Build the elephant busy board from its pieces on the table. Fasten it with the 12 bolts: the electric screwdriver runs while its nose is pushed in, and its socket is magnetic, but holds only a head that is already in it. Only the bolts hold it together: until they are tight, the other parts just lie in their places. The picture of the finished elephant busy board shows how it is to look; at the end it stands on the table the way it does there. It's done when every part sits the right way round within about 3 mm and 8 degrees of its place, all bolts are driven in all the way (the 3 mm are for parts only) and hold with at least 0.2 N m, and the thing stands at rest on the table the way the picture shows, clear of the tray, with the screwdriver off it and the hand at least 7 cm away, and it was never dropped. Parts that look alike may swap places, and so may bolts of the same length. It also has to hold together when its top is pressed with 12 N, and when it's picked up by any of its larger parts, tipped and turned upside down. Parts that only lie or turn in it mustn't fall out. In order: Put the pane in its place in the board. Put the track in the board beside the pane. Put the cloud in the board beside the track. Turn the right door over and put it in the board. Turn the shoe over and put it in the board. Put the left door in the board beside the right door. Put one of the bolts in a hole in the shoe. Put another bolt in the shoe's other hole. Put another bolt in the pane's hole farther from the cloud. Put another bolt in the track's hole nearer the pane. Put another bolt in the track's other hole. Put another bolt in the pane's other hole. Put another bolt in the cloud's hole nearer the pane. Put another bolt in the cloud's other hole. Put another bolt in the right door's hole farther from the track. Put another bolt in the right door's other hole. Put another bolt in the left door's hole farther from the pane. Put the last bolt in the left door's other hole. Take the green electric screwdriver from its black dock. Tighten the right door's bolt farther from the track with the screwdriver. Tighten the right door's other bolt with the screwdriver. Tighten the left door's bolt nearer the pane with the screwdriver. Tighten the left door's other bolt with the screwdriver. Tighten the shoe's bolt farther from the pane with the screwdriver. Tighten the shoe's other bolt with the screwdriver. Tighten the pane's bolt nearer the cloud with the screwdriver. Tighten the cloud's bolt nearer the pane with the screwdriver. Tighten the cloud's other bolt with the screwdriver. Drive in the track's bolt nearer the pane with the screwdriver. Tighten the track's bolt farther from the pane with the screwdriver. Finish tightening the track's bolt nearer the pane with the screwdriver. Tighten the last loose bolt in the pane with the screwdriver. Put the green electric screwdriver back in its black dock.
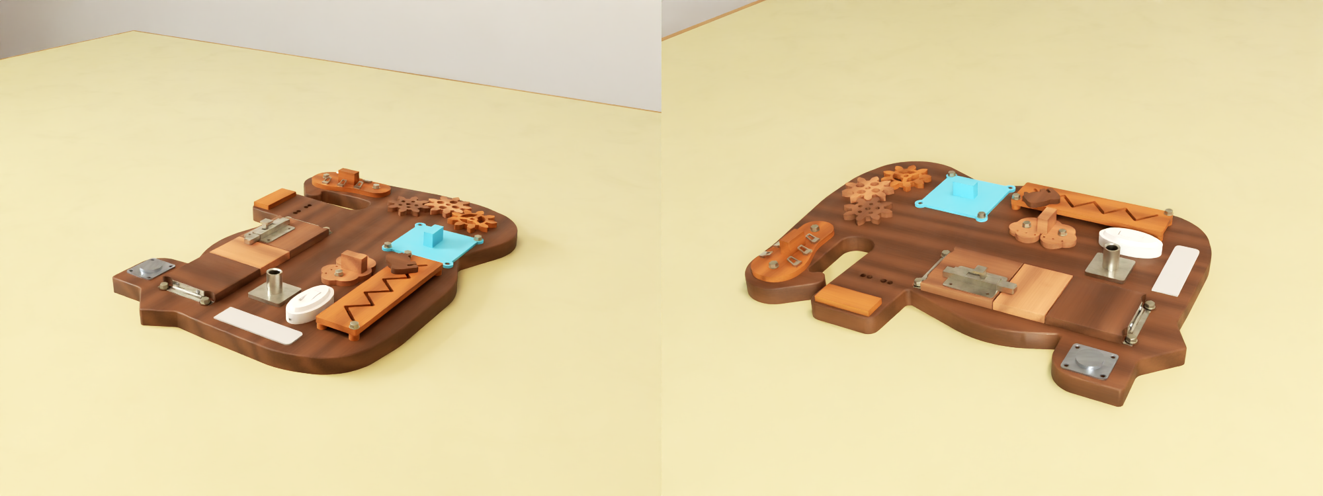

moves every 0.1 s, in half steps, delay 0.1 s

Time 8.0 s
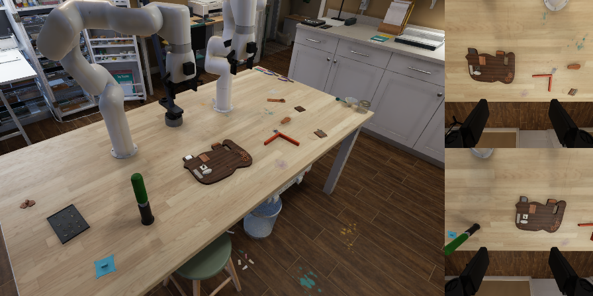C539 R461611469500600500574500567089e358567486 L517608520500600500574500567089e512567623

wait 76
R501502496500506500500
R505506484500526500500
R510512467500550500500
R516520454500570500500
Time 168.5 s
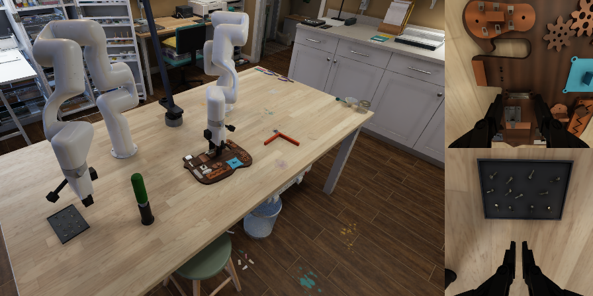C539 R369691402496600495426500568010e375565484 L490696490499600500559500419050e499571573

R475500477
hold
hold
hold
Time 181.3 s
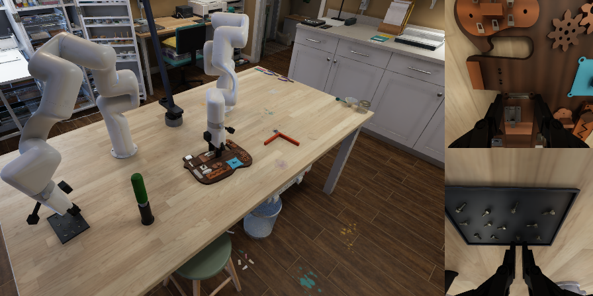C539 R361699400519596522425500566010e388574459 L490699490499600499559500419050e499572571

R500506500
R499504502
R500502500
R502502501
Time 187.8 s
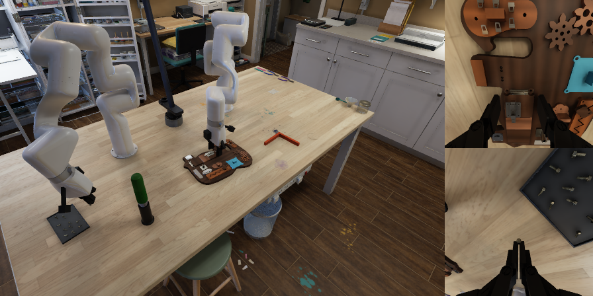C539 R380690408525596513405527484002e375565484 L490694490498600499559500419058e499570575

R585488531467412477500 L483432499486508524478
R586484533466412475500 L466428478476512543500
R588482534466414476500 L454434451471516556460
R595480534464416474500 L453444424471516553460
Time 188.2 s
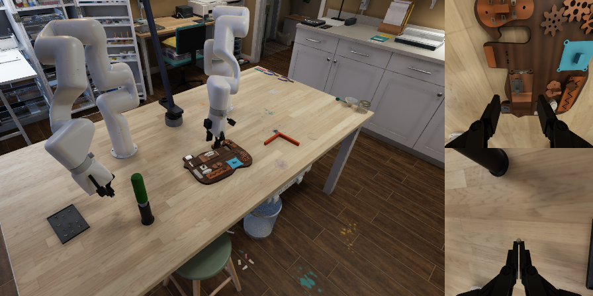C539 R397687415534594509440529426002e369564493 L485681487477597488553502416051e501567584

R597482539467420474500 L455452408474512543466
R596478543471428472500e460506515 L460462399480508535500
R596478550475434473500 L467468397484506530500
R594478552481444472500 L468474398485506526500
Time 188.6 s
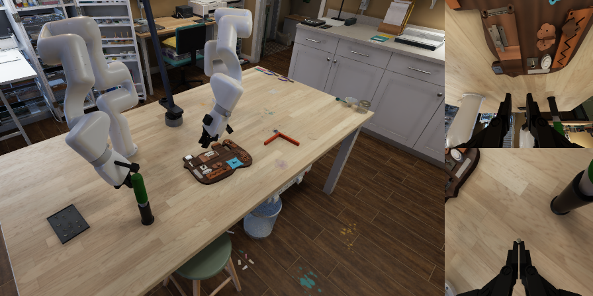C539 R417683423546588511493516402002e362565496 L476671469449583476546502411015e504571574

R597478551484450472500 L469480401486506524500
R598478550488458473500 L466496420488504518500
R598480550493464474500 L468512441493502512500
R595480542500472474500 L466522466
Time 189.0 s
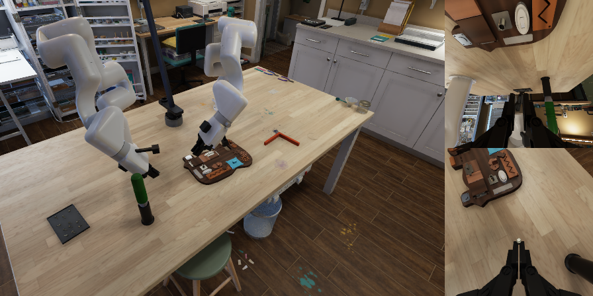C539 R437678434556580519529503404002e360566493 L470669451437572471542501409013e507579562

R590486538505480478500 L472522478498500503500
R575498531505488484500 L483516489
R556512526505494491500 L492510494
R538520517
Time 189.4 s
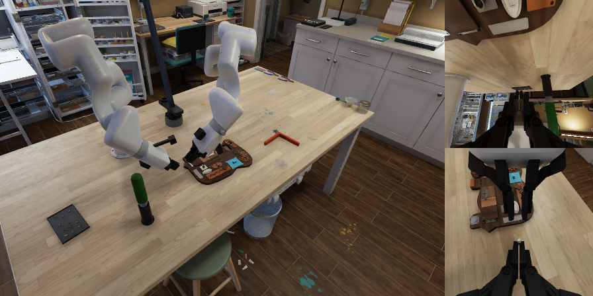C539 R454677442563572529542500409002e369565487 L465672447435571471542501409013e507582558

R528520510 L497502498
R518514504 L500502497
R509508502
R503504500
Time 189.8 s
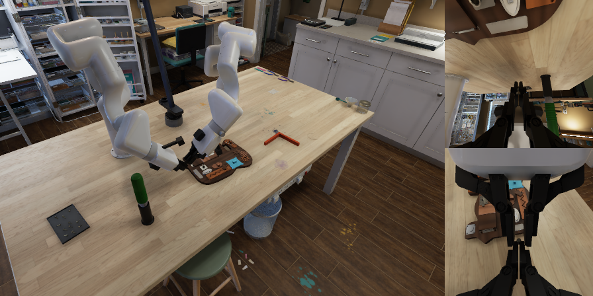C539 R459680444564571530542500409002e376564486 L465673446435570471542500409013e507582557

R502502501 L500500500
hold
hold
R500502500
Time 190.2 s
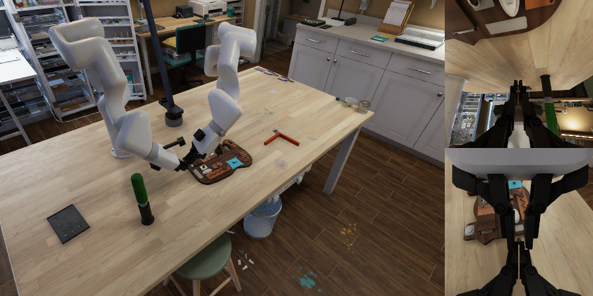C539 R459681444564571530542500409002e376564486 L465673446435570470542500409013e507582557

hold
R500500500
hold
hold
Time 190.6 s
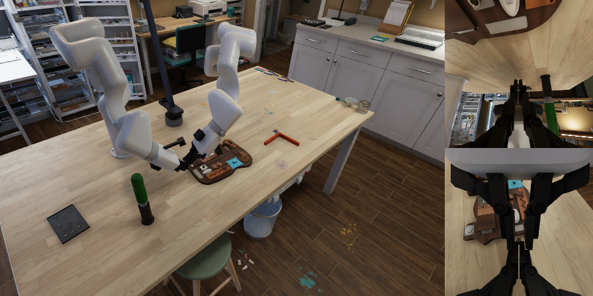C539 R459681444564571530542500409002e376564486 L465673446435570470542500409013e507582557

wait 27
L500502500
L496506499
L491510498502502501500
L488508498
L494506498
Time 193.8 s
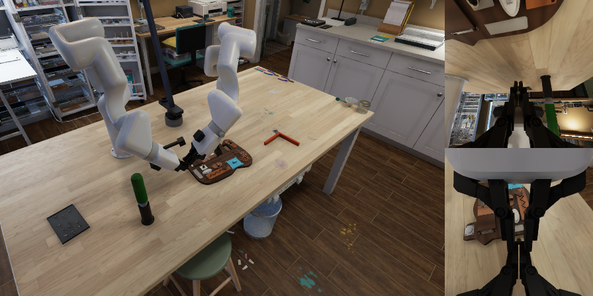C539 R459681444564571530542500409002e376564486 L464674446435570472541501409013e507583556

L497502498
hold
L498500499
hold
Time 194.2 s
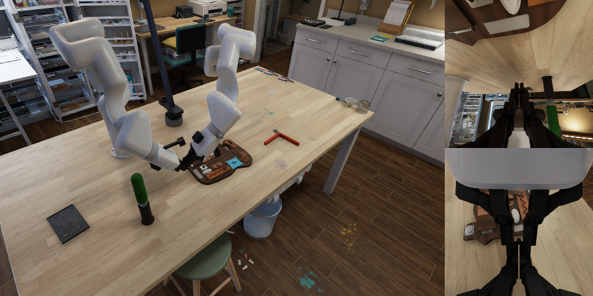C539 R459681444564571530542500409002e376564486 L463675446435570471541501409013e507583556

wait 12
L500502500500500500488
hold
hold
hold
hold
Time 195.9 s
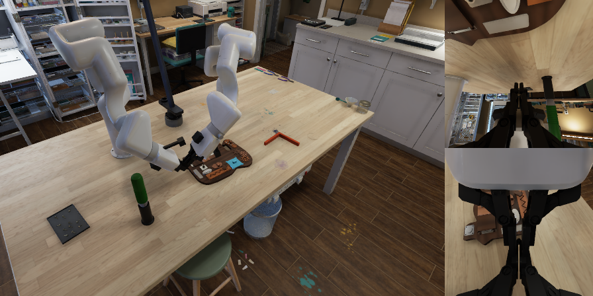C539 R459681444564571530542500409002e376564486 L463675446435570471541501409007e507584556

hold
hold
hold
hold
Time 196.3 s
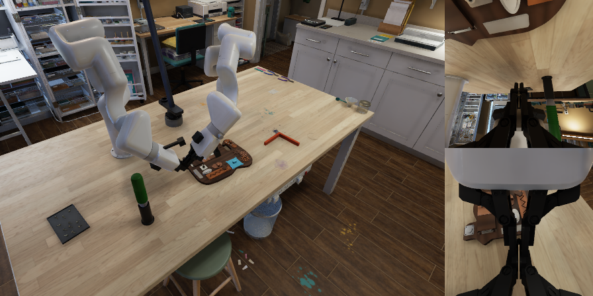C539 R459681444564571530542500409002e376564486 L463675446435570471541501409006e507584556

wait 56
R500500500498498499514
R500500500498498499503
R500500500501500498500
hold
hold
